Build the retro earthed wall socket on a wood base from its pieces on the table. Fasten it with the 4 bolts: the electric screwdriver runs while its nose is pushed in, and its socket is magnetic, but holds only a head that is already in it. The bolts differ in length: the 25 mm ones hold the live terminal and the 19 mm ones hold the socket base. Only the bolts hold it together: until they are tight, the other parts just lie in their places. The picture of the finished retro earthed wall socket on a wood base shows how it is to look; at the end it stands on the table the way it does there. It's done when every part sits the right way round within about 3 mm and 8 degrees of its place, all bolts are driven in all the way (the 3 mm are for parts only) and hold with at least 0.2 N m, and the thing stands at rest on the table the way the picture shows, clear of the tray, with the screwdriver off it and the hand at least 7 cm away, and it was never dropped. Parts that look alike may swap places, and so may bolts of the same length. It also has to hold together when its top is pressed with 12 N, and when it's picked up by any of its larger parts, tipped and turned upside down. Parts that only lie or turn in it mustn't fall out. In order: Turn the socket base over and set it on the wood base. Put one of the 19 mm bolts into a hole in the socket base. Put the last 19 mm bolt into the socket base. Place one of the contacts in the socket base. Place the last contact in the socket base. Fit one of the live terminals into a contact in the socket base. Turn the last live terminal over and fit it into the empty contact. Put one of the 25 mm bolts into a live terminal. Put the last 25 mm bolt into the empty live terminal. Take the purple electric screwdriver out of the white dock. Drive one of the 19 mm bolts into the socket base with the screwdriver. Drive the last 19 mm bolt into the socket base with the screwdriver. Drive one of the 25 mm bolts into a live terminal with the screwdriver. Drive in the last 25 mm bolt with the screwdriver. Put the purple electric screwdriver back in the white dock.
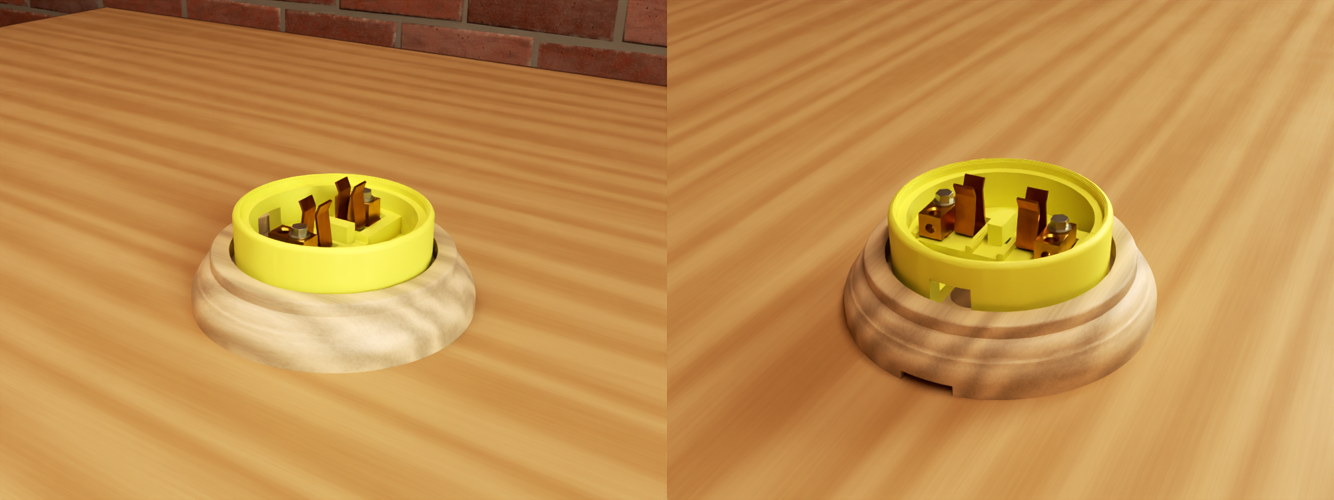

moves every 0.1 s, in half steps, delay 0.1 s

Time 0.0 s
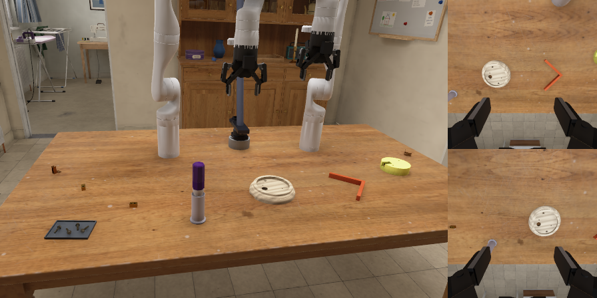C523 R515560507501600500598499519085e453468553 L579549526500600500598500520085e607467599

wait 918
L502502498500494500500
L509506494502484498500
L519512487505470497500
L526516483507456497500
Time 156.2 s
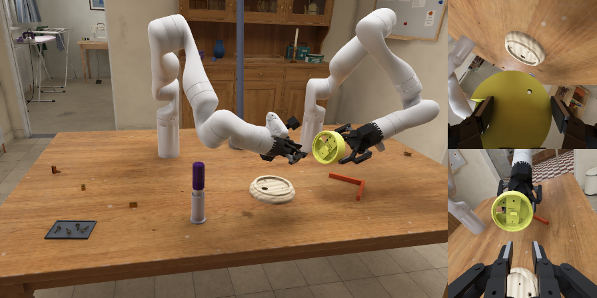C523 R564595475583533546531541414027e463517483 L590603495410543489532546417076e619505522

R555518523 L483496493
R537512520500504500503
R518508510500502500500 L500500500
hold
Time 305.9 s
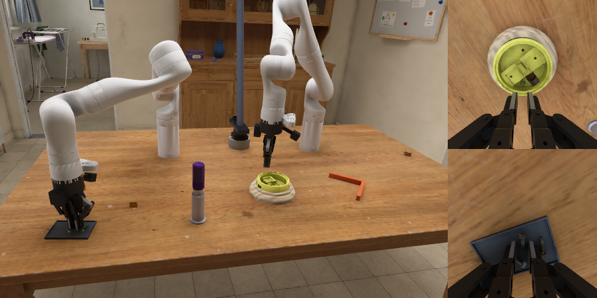C523 R399639436501600500595499469005e462532475 L539615498499600500477500403014e556489560

R502502500500500500495
hold
hold
hold
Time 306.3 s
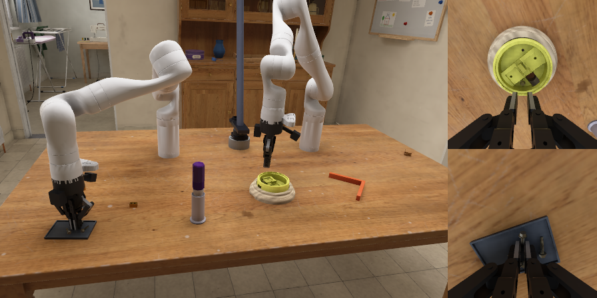C523 R399639436501600500595499469004e462532475 L539615498499600500477500403014e556489560

hold
R500500500
R500492500
R500482500
R498464500
R500454500
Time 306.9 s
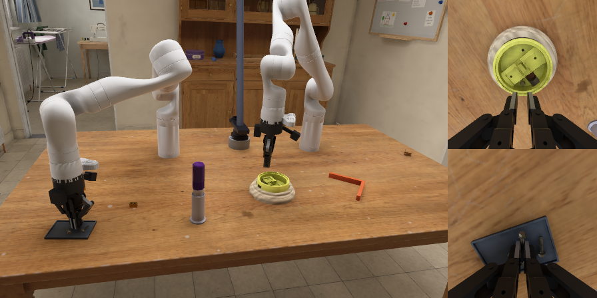C523 R399636436501600500595499469004e462530476 L539615498499600500477500403014e556489560

R500454500
R500466500e505488507
R500482500
R500494498
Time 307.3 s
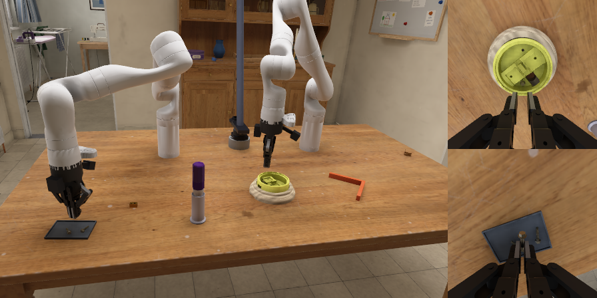C523 R399629436501600500595499469004e463526477 L539615498499600500477500403014e556489560

R498498500
hold
hold
hold
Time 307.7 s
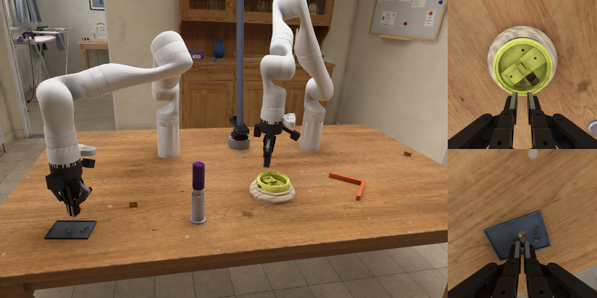C523 R399628436501600500595499469004e463526477 L539615498499600500477500403014e556489560

hold
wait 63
L498498502500508498500
L497496504501520494500
L493492507504540489500
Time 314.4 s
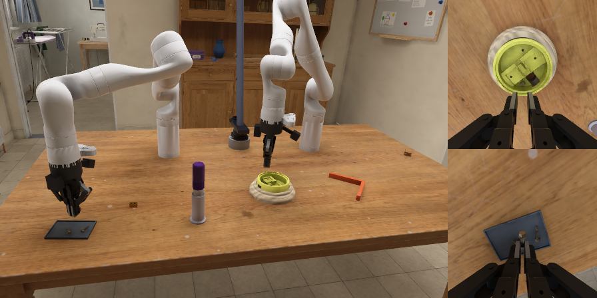C523 R399628436501600500595499469004e463526477 L539615498500600500473500404014e555489560

L492490511505556483500
L492488511506566481500
L491486513508572479500
L492484511509574477500
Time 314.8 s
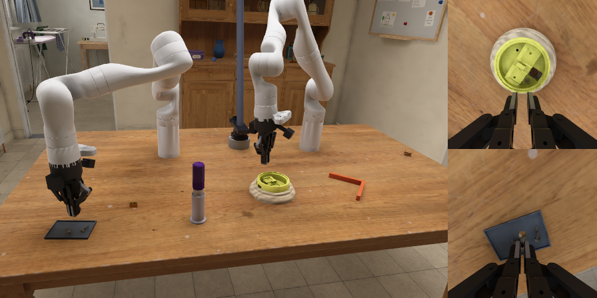C523 R399628436501600500595499469004e463526477 L537612500515599501432511428014e553491561

L489484514509576477504
L491486513511574478500
L491484513513574478500
R509492504 L489484512513574476500
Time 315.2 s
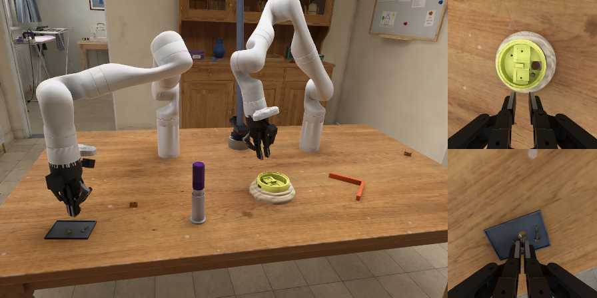C523 R399628436501600500595499469004e463526477 L535609503528596497409525468018e549492563

R520482510501500496500 L489486512513574476500e478506520
R542468516501498494500 L489486512513572476500
R558458526504498491500 L491486513513572474500
R574450529504498489500 L489484512516572473503
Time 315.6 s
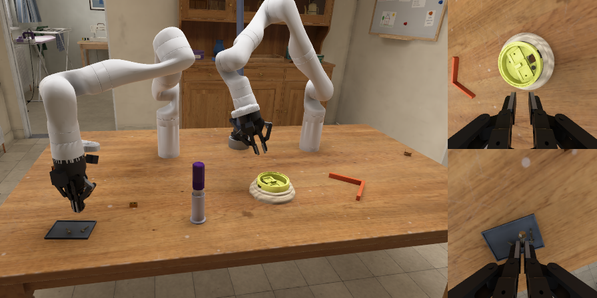C523 R405624439504600500595496470004e466520481 L533606506540591488412542522018e546493567

R575446535505500487500 L487484514516572473500
R582448537505498487500 L490484510516570473500
R588452538505498485500e536460542 L489484512516570471495
R590456538505498485500 L489482512516570469500
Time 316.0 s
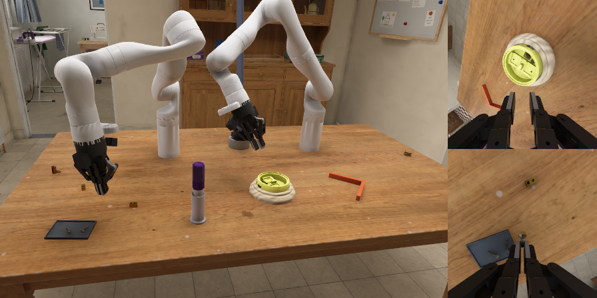C523 R424611447514599503595487470004e474510490 L531603509548583473451551571021e544492571

R586460542505500485500 L489482512515570468496
R587462542507498485500 L488484510515568466500
R590464540507498485500 L487484512515568464500
R592468541505498485500 L487482512515568464500
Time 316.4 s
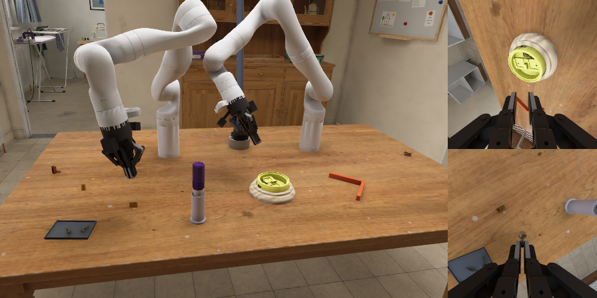C523 R440604455523597506593480471004e480502500 L529600511550576459499548588017e544491575

R591472543505498485500e529472547 L490482510513568464500
R593474543505498485500 L488484510512566462500
R596476542505498483500 L487486512512566460505
R594478541505498483500 L487484512510566459500
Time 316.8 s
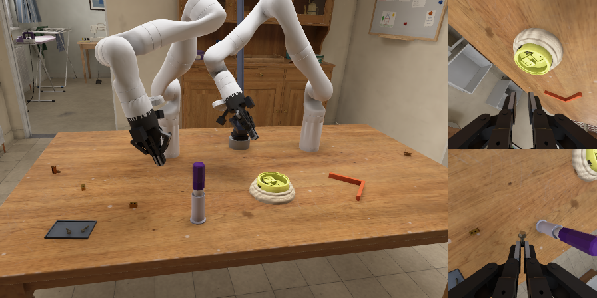C523 R460598464533594510591471471004e486496511 L527596513545568442552532579022e546488580

R596482542505498483500 L490484510509564457497
R596484542505498485500e524484544 L487484512507564456500
R596488542505498485500 L485482511507564456500
R594492541505498485500 L485484511505562454500e515486525
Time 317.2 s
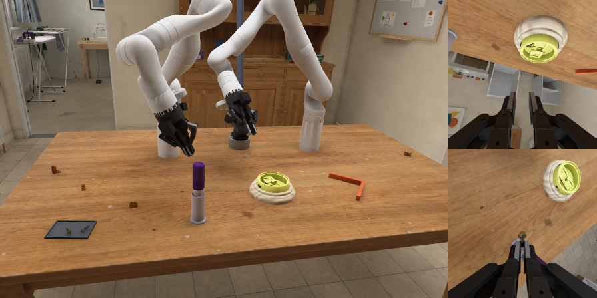C523 R483594473545588514587461471004e490492520 L525592515532559426592500540019e549485584

R593498543505498483500 L485482511501562453500
R591504543505498483500 L485484511499562453500
R589510542505500485500 L486484509497562453500
R586514540503500484500e526504524 L486492497497560455500
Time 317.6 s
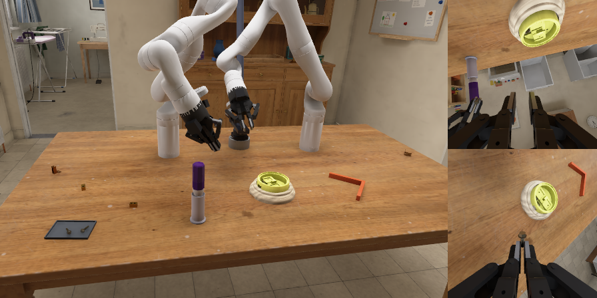C523 R500595481553583518583453470004e494490527 L522588517517552416596471502019e553482588

R578516536503498486500 L488504479498554457500
R558518526502498490500 L493518456498538471500
R539512518502500492500 L496528440499520485500
R518506510 L503532444
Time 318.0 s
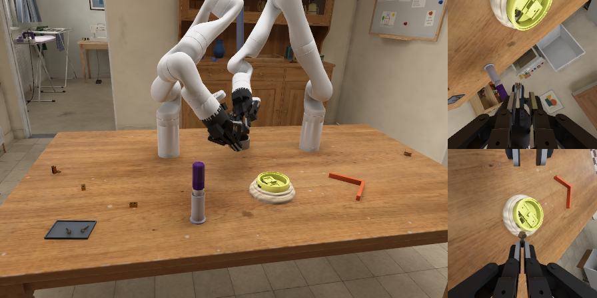C523 R514598488560578520579447470004e498492530 L519590511501548412580447472019e553482584

R507502504 L502522458500502500500
L502514478
hold
hold
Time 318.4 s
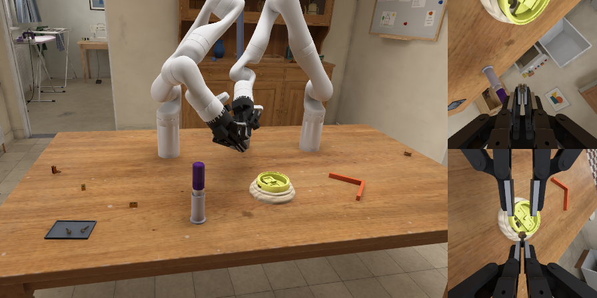C523 R516599489561577520578446469004e499492530 L520594504500548412579446470019e551484581

hold
hold
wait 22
L499502496
L498506487
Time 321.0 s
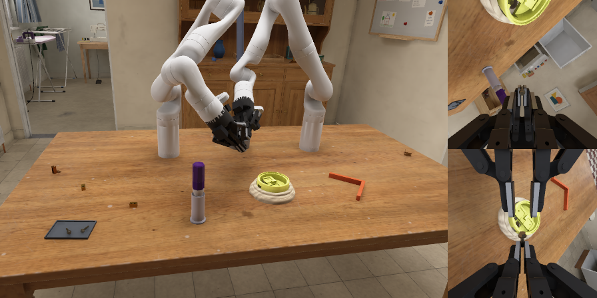C523 R516599489561577520578446469004e498492530 L520594503500548412579446470019e551484581

L498510477498502500500
L499510475
L500510480
L501508486500500502500
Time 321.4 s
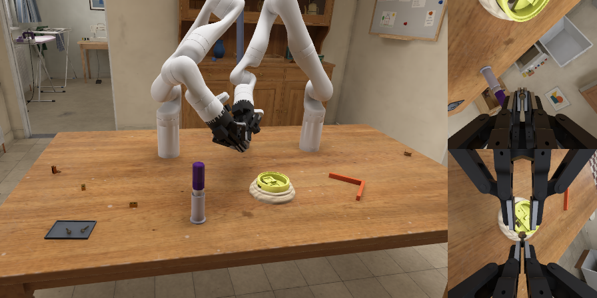C523 R516599489561577520578446469004e498492530 L519596499499547412579446470019e550486578

L500506492
L499502496
hold
L500500498
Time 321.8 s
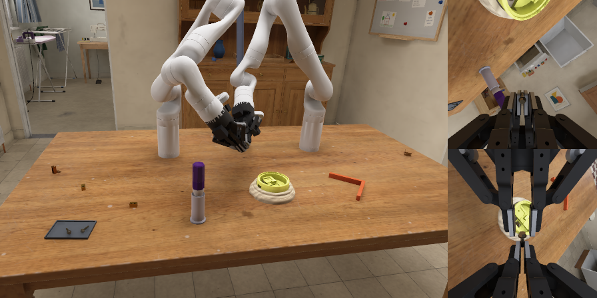C523 R516599489561577520578446469004e498492530 L519597497499547412579447471019e549487577

hold
L500502498
hold
hold
hold
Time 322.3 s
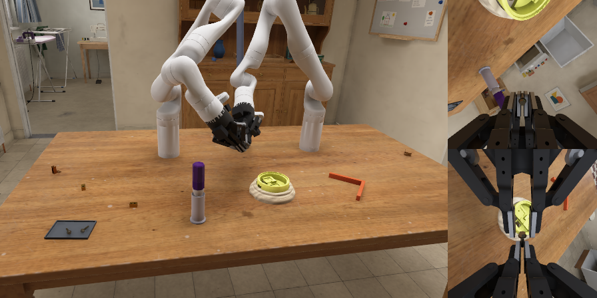C523 R516599489561577520578446469004e498492530 L519597497499547412579447471019e549487577

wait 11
L500498502
hold
hold
hold
hold
hold
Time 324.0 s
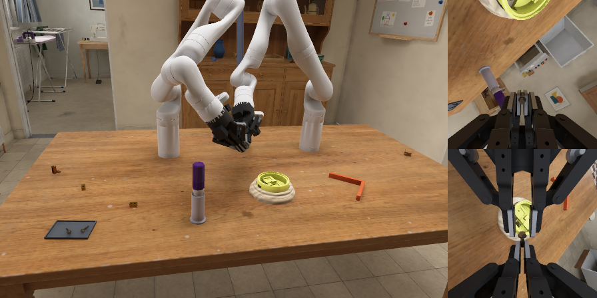C523 R516599489561577520578446469004e498492530 L519597497499547412579447470019e549487577

hold
hold
hold
hold
L500500500500500500481
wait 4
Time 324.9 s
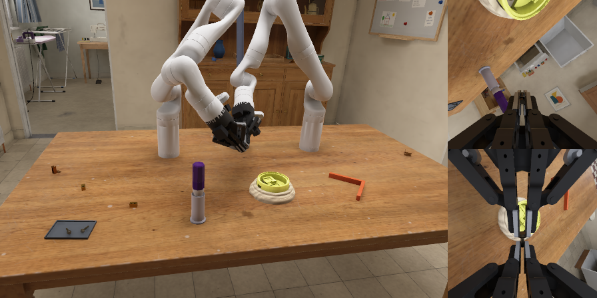C523 R516599489561577520578446470004e498492530 L519597497499547412579446470007e549487577

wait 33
R500500500500500500514
R500500500500500500509
hold
hold
hold
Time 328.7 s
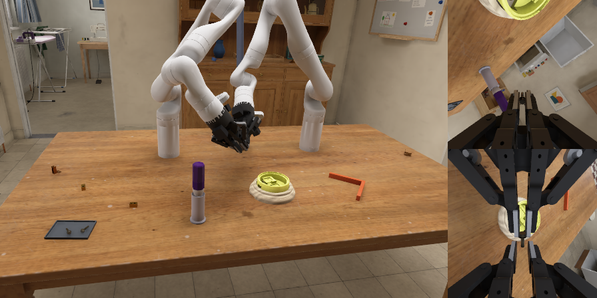C523 R516599489561577520578446470015e499492530 L519597497499547412579447471007e549487577

hold
R494494499
R487482495
R473470491 L502502498502496502500
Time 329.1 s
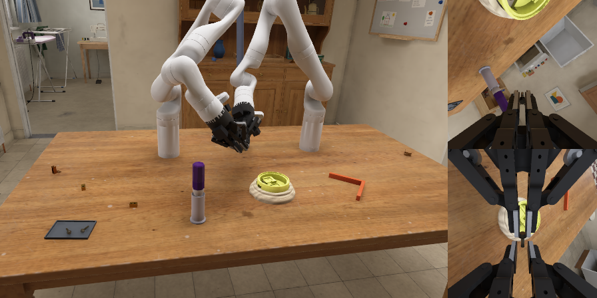C523 R515598489561577520578446470015e497491530 L519597497499547412579447471007e549487577

R463462491 L508504500505490507500
R445470491502502502500 L517508497508478512500
R425486495501502506500 L523510496513466519500
R406504500498504510505e475496481 L529514496518458524500
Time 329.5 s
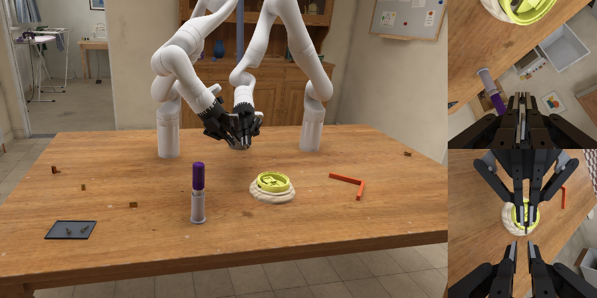C523 R506591487560578519579447469015e491487529 L522598497506551414585453478007e550487576

R400508500498504510500 L533514496519452528500
R398512498500504510500 L536516495520450531500
R395514495500504512496 L538518495522450531500
R392516491499504514500 L538518495522450531500
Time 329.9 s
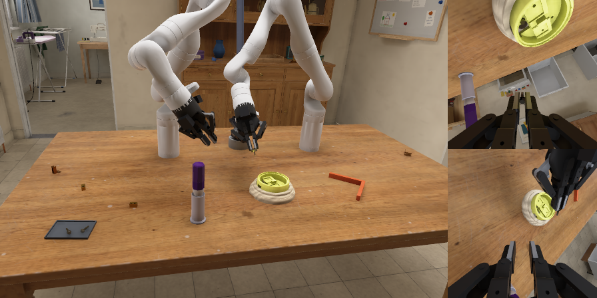C523 R482593487554582516582453467020e485487524 L530602496523567429597476509007e554486571

R393516487499504514500 L535518497522448531500
R393516483499506514500 L535518497520448531500
R395518483497506514500e473518454 L535518497520450531500
R395518485497506514503 L535518497522450531500
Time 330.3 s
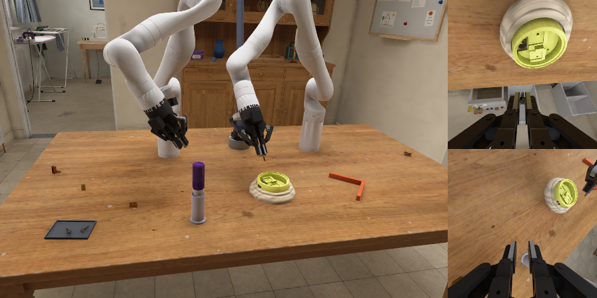C523 R462596484548587513584459464017e478489515 L536606496529580447592492538007e561485563

R394516491499506514500 L536516495522448531500
R393512495497506514504 L535516497522448531500
R394514501497504514500 L535516497522450531500
R394514509497506516500 L535516497520450531500
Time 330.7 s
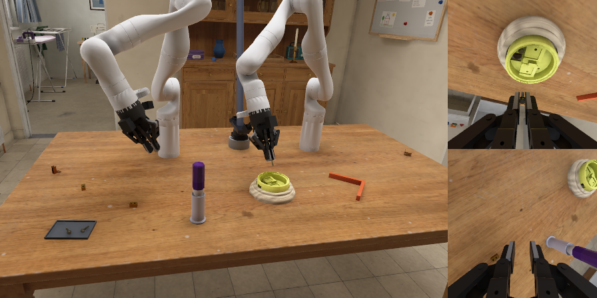C523 R440599482540591510586466461021e469492507 L543609496525592470573503569007e571484555

R393512515499506516500 L535516497520450531500
R394510520499506514500 L533516498520450531500
R395510524499506514500 L533516496521452529500
R400512531497506516503e461508482 L527528497519460526500e546510464
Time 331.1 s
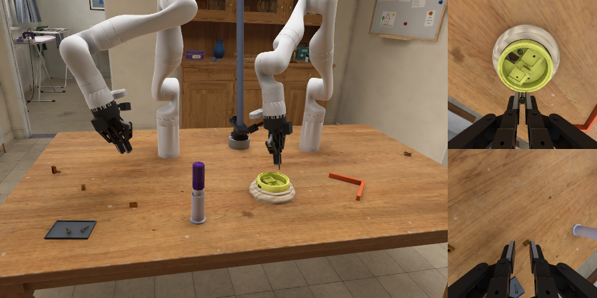C523 R417602486531595507587474458021e459493502 L549612496511599491542504591007e583484548

R403514538497506516500 L523548496515470519500
R405514546497506514504 L516556499508482512500
R410514551497506514500 L508546502503492505500
R416514555499506514500 L502526500
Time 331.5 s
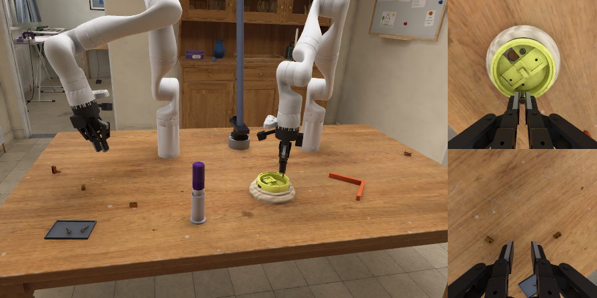C523 R394605496521598504587483454025e449494499 L553622495499600500524500597007e587488541

R415512556499506514500 L502514500
R411512556499506514500
R410512553497504514505 L502502500
R407512547497504514500
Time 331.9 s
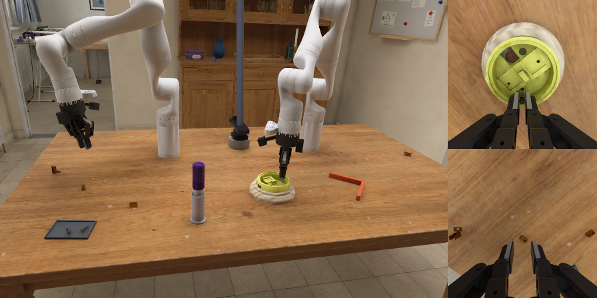C523 R378607506513599502587490451030e438495499 L553624495499600500524500597007e587489540

R404508542500504512500
R405508536500504512500
R405508536498504512500
R416518534498504510500
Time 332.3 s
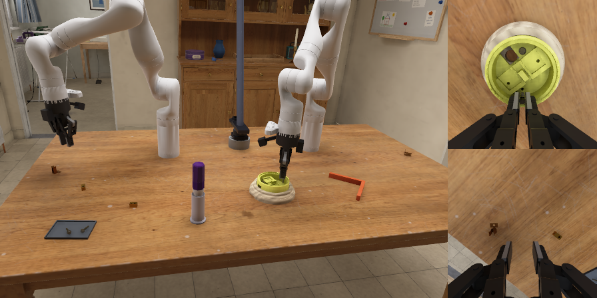C523 R358609514505600501586496449030e423497499 L553624495499600500524500597007e587489540

R434536526498504508503
R458546514499502506503e456532485
R480542506499502504503
R496528501500500502495
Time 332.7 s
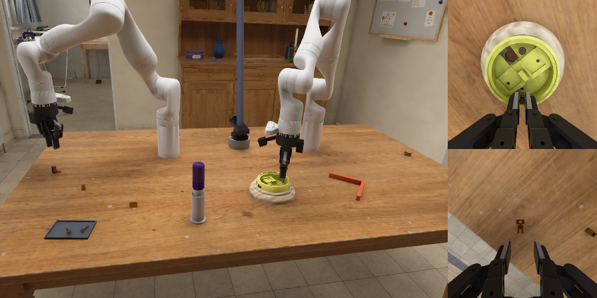C523 R346617519501600500585499447033e413503497 L553624495499600500524500597007e587489540

hold
hold
hold
hold
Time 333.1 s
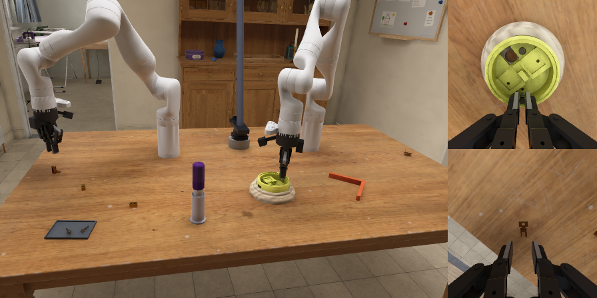C523 R346619520500600500585500447028e413504496 L553624495499600500524500597007e587489540

hold
hold
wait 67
L500502500500500498500
hold
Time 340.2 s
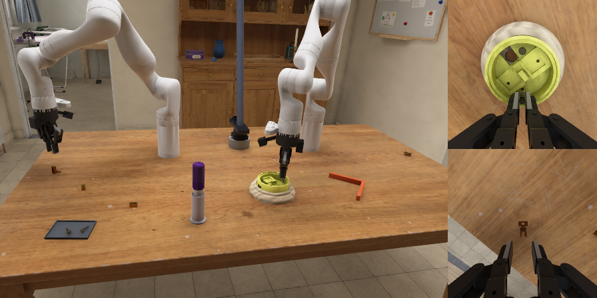C523 R346619519500600500585500447028e413504496 L553624495500600501524499597007e586489540

hold
hold
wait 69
L502500500
hold
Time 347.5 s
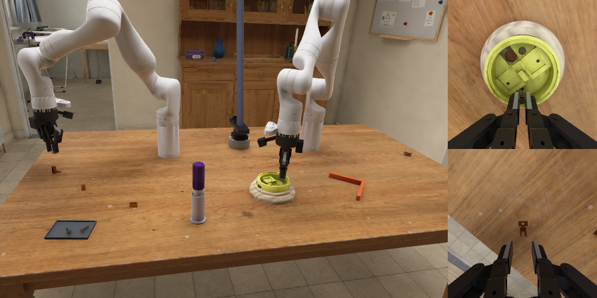C523 R346619519500600500585500447028e413504496 L554625495500600501524499597007e586489540

hold
hold
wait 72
L498500500
hold
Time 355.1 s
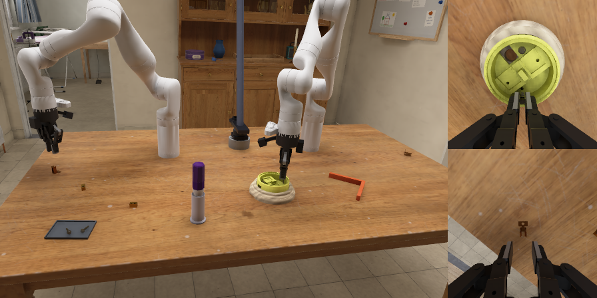C523 R346619519500600500585500447028e413504496 L554624495500600500524499597007e586489540

hold
hold
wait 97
L500504498
L502510498
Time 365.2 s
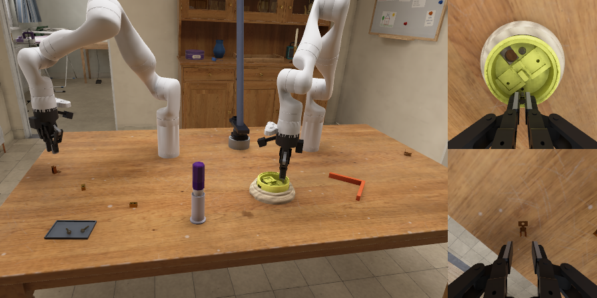C523 R346619519500600500585500447028e413504496 L553625495500600500524500597007e586489540

L502514500
L502512500
L500508500
L500506500
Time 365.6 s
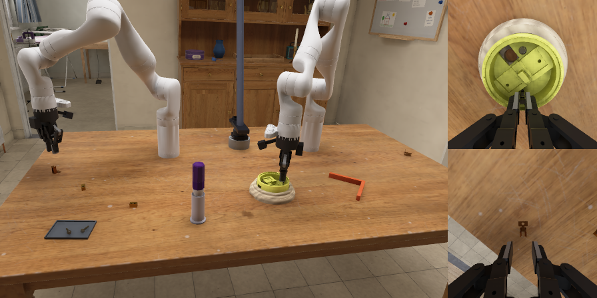C523 R346619519500600500585500447028e413504496 L554627495500600501524499597007e586490539

L500504502
L500504502
hold
hold
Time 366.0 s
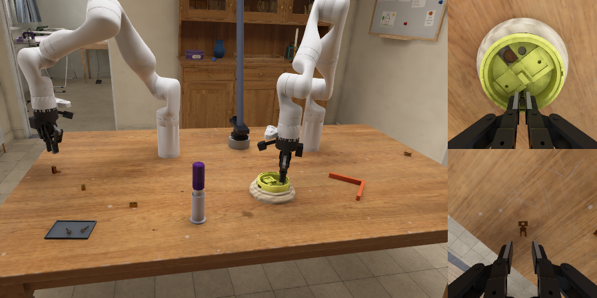C523 R346619519500600500585500447028e413504496 L554628495500600501524499597007e585491538

hold
L500502498
hold
L500502500
L500504500
hold
